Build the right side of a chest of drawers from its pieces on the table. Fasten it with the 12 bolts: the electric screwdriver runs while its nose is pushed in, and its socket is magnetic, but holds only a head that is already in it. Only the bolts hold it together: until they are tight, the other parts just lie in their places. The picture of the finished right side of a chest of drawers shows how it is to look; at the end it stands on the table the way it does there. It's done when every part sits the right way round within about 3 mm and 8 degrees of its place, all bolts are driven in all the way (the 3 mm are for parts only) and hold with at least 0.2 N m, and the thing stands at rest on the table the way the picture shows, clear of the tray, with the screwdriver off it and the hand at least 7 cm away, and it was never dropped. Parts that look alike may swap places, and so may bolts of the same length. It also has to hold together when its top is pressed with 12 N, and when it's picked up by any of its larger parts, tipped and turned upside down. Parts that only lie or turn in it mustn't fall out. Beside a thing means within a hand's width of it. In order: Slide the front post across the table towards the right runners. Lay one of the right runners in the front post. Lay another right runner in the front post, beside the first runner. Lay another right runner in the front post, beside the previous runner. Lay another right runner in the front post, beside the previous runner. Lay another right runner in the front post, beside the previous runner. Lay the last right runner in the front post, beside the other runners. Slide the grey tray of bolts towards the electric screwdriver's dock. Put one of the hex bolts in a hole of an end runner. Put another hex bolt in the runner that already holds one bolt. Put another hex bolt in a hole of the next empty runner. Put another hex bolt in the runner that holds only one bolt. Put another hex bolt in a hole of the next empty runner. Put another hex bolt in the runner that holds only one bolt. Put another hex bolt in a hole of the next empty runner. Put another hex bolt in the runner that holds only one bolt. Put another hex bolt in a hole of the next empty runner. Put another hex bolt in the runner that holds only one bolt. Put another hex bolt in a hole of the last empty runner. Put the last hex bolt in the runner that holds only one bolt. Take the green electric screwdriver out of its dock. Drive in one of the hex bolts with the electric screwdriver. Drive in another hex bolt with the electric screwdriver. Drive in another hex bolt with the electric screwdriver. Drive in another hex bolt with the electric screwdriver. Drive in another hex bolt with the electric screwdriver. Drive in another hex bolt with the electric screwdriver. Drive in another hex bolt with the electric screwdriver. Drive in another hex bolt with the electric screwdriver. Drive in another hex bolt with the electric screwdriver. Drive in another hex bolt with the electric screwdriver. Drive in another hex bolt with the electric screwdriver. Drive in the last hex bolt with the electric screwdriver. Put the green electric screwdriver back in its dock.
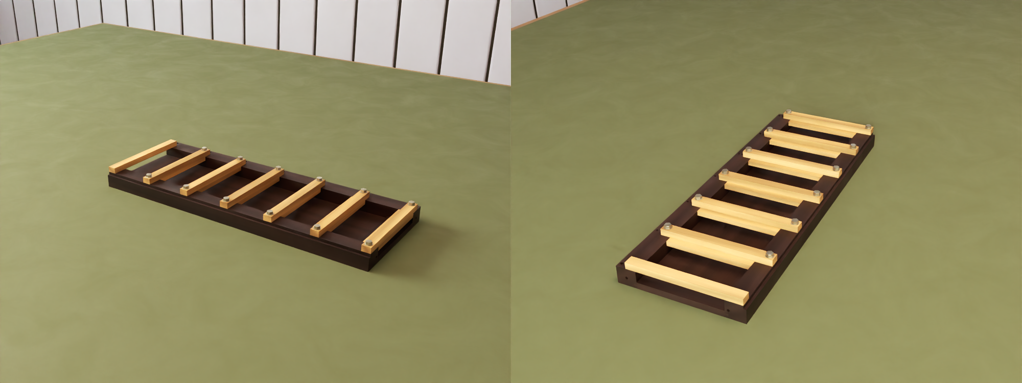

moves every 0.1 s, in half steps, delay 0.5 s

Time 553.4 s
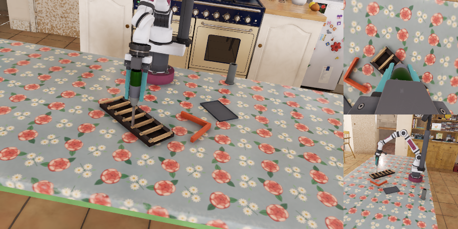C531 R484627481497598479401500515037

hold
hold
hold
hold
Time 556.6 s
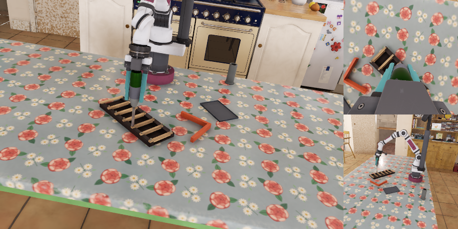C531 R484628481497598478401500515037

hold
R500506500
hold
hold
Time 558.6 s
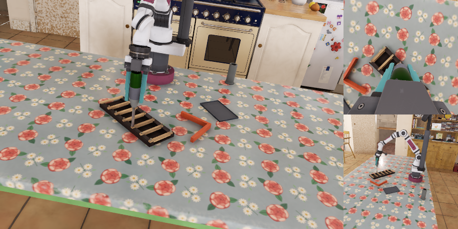C531 R484628481497598478401500515037

hold
hold
hold
hold
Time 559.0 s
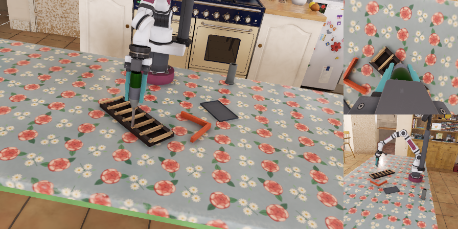C531 R484628481497598478401500515037

hold
hold
hold
hold
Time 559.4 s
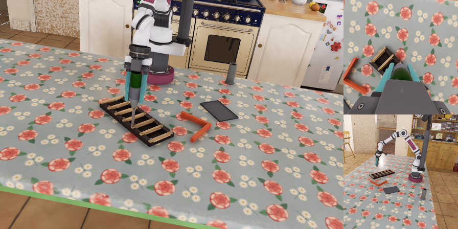C531 R484628481497598478401500515037

hold
hold
hold
hold
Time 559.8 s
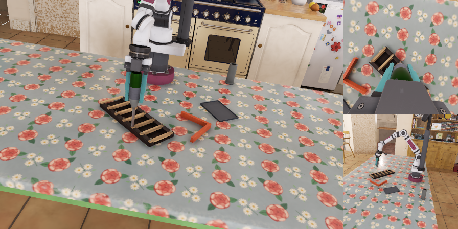C531 R484628481497598478401500515037

hold
hold
hold
hold
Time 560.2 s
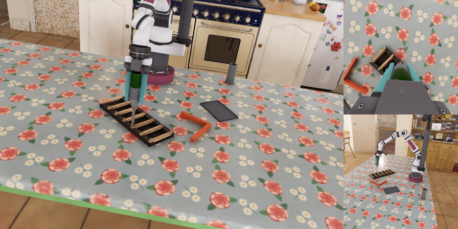C531 R484628481496598478401500515037

hold
hold
hold
hold
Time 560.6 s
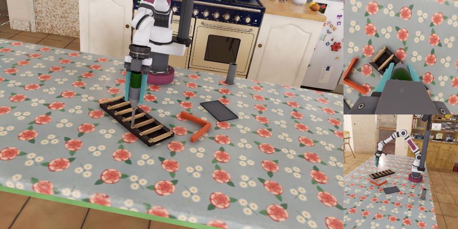C531 R484628481496598478401500515037

hold
hold
hold
hold
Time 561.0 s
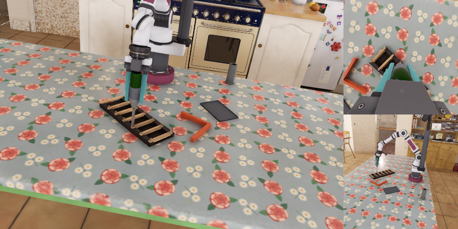C531 R484628481496598478401500515037

hold
hold
hold
hold
hold
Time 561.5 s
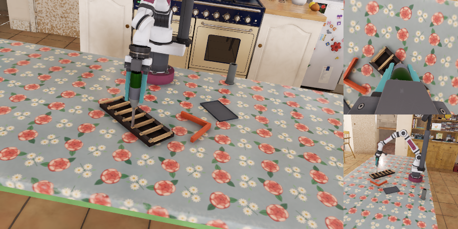C531 R484628481496598478401500515037

hold
hold
hold
hold
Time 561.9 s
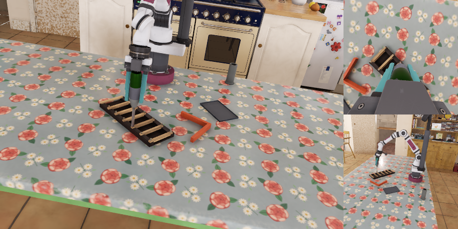C531 R484628481496598478401500515037

hold
hold
hold
hold
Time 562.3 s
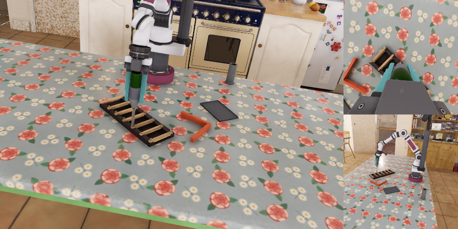C531 R484628481496598478401500515037

hold
hold
hold
hold
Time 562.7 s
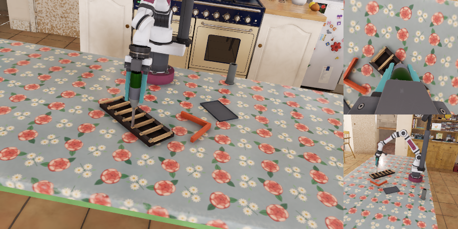C531 R484628481496598478401500515037

hold
hold
hold
hold
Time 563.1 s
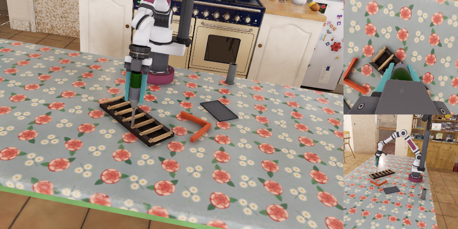C531 R484628481496598478401500515037

hold
hold
hold
hold
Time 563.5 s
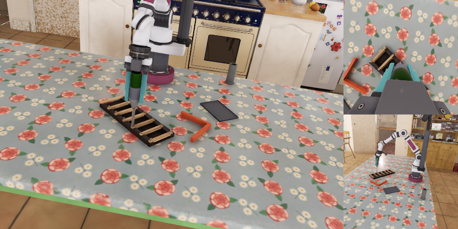C531 R484628481496598478401500515037

hold
hold
hold
hold
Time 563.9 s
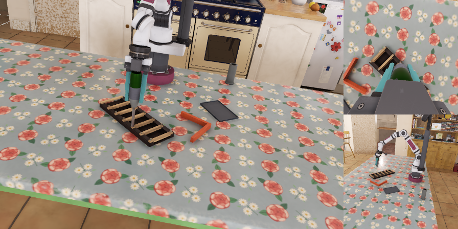C531 R484628481496598478401500515037

hold
hold
hold
hold
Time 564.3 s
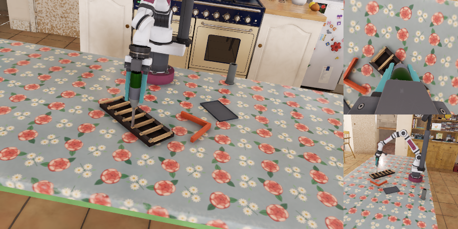C531 R484628481496598478401500515037

hold
hold
hold
hold
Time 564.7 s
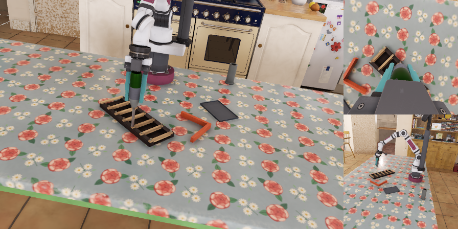C531 R484628481496598478401500515037

hold
hold
hold
hold
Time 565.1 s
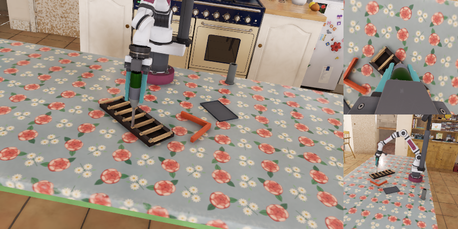C531 R484628481496598478401500515037

hold
hold
hold
hold
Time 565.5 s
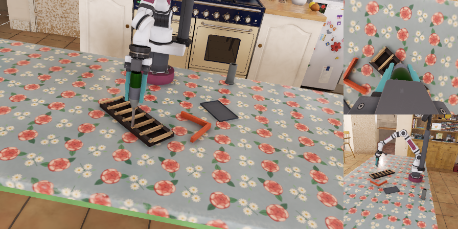C531 R484628481496598478401500515037

hold
hold
hold
hold
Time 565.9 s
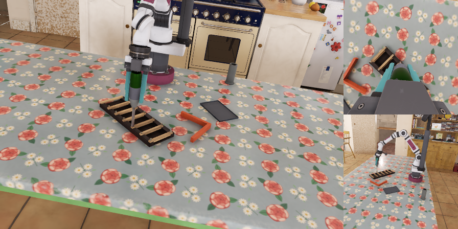C531 R484628481496598478401500515037

hold
hold
hold
hold
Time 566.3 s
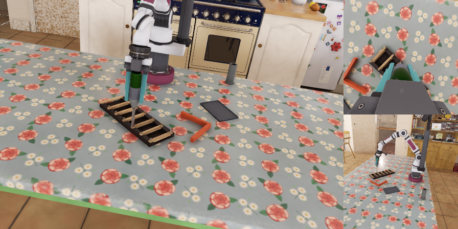C531 R484628481496598478401500515037

hold
hold
hold
hold
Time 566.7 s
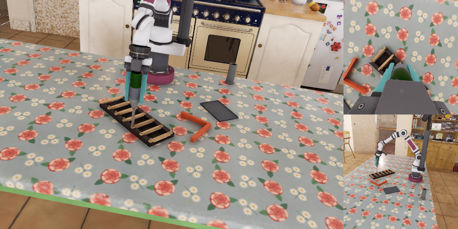C531 R484628481496598478401500515037

hold
hold
hold
hold
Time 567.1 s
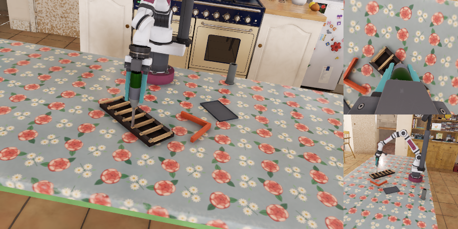C531 R484628481496598478401500515037

hold
hold
hold
hold
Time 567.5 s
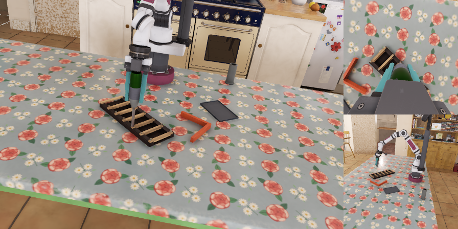C531 R484628481496598478401500515037

hold
hold
hold
hold
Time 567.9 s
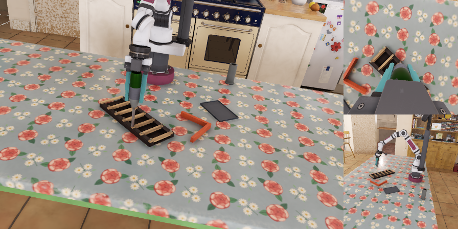C531 R484628481496598478401500515037

hold
hold
hold
hold
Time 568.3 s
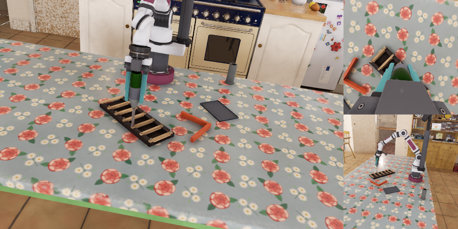C531 R484628481496598478401500515037

hold
hold
hold
hold
hold
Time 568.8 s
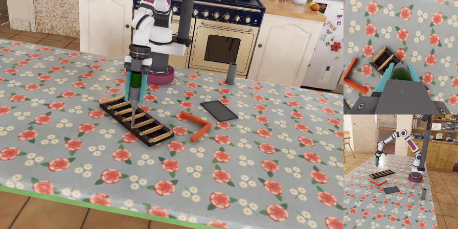C531 R484628481496598478401500515037

hold
hold
hold
hold
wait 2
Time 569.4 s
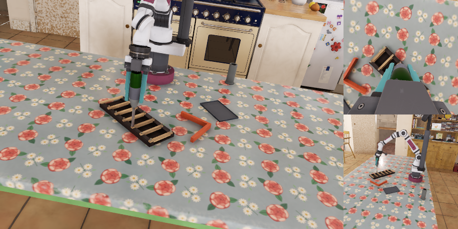C531 R484628481496598478401500515037

hold
hold
hold
hold
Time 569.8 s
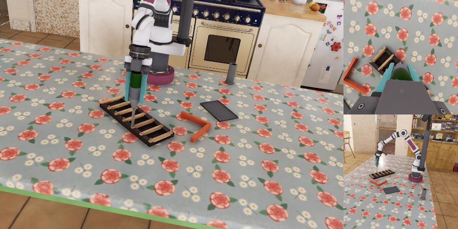C531 R484628481496598478401500515037

hold
hold
hold
hold
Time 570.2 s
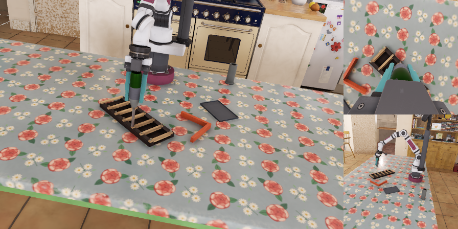C531 R484628481496598478401500515037

hold
hold
hold
hold
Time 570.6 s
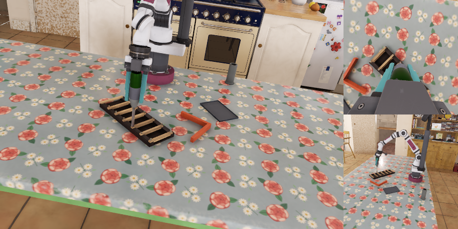C531 R484628481496598478401500515037

hold
hold
hold
hold
hold
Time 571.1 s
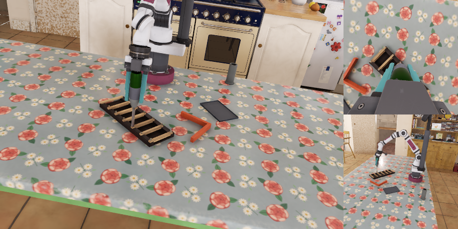C531 R484628481496598478401500515037

hold
hold
hold
hold
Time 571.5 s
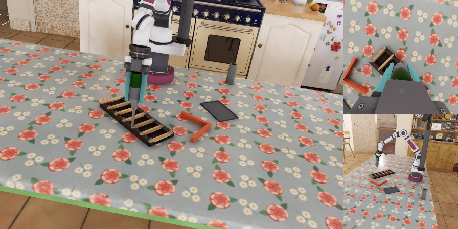C531 R484628481496598478401500515037

hold
hold
hold
hold
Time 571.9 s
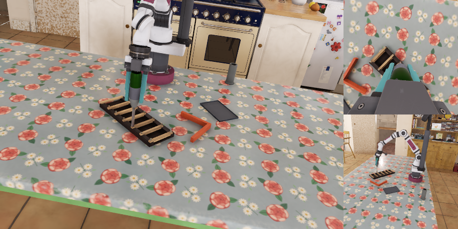C531 R484628481496598478401500515037

hold
hold
hold
hold
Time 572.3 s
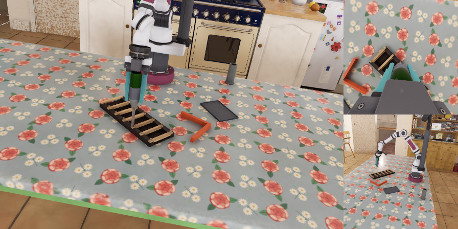C531 R484628481496598478401500515037

hold
hold
hold
hold
hold
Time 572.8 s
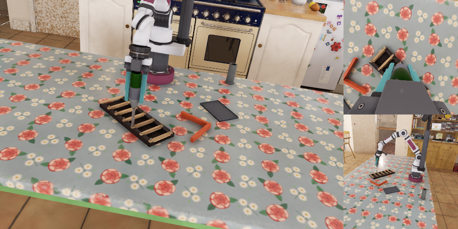C531 R484628481496598478401500515037

hold
hold
hold
hold
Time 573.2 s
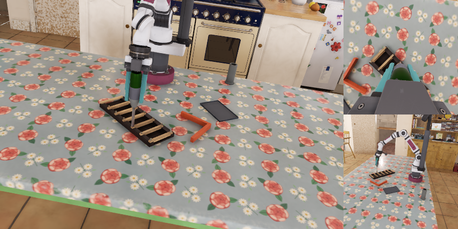C531 R484628481496598478401500515037

hold
hold
hold
hold
hold
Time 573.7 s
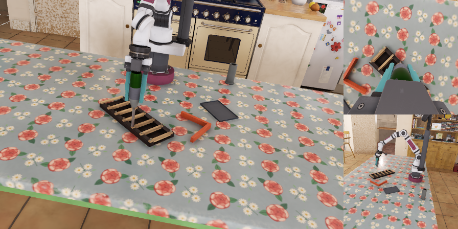C531 R484628481496598478401500515037

hold
hold
hold
hold
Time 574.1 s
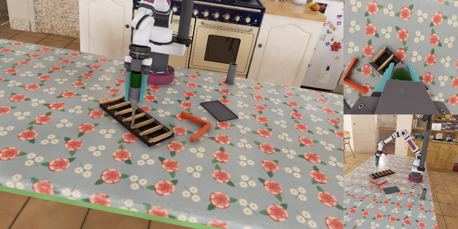C531 R484628481496598478401500515037

hold
hold
hold
hold
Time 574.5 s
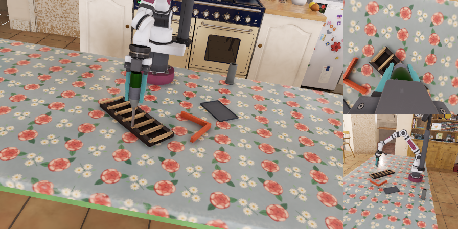C531 R484628481496598478401500515037

hold
hold
hold
hold
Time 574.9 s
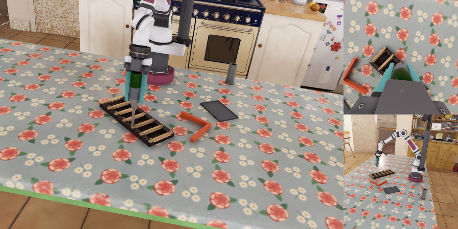C531 R484628481496598478401500515037

hold
hold
hold
hold
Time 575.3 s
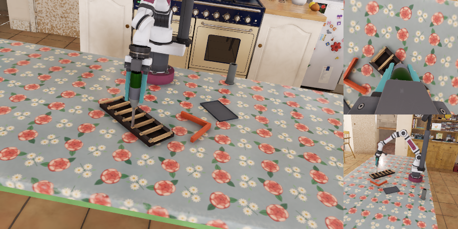C531 R484628481496598478401500515037

R500504500
R500498500
R495494504497500498500
R490496510493500493500
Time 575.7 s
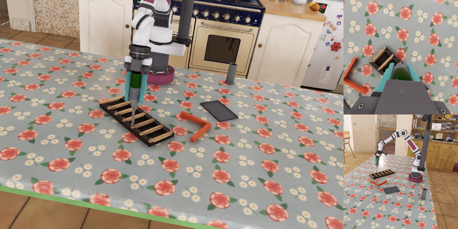C531 R484628481496598478401500515037

R487496513490500490500
R487498515490500490500
R487498515490500490500
R487498515488500489500
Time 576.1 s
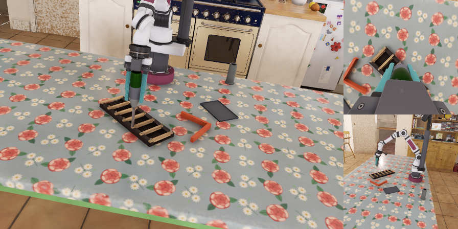C531 R484628481497598478401500515037

R489500517489500488500
R489500517489500488500
R487502515489500488500
R487502515486500488500
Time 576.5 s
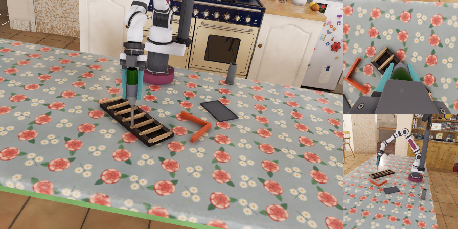C531 R482628484505595468402510514037

R487502515486500488500
R487504515489500488500
R489500512489500488500
R493496510491500492500
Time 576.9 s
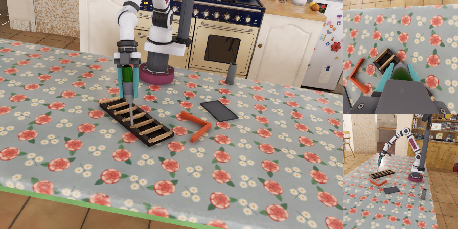C531 R479628487514590459403521513037

R497484505493500496500
R499466502
R497462501504500498500
R492470497512500501500
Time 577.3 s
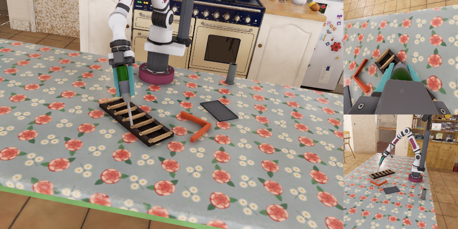C531 R476629490522583449406532510037

R491478496518500505500
R491486496523502509500
R493492496525504512500
R499492494525504517500
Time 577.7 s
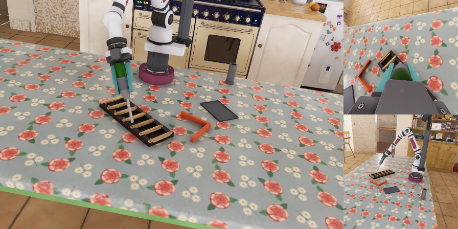C531 R476624491525580446407535509037

R502494494521504522500
R505494496520504523500
R507496497518506524500
R508504498513506523500
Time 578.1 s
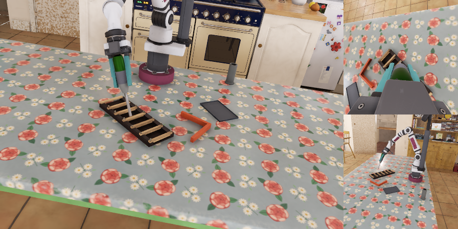C531 R474620490521589459405529515037

R506512499509504516500
R503518499
R502516501
hold
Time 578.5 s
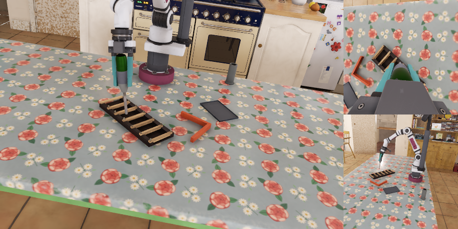C531 R474619489504596474403510521037

hold
hold
hold
hold
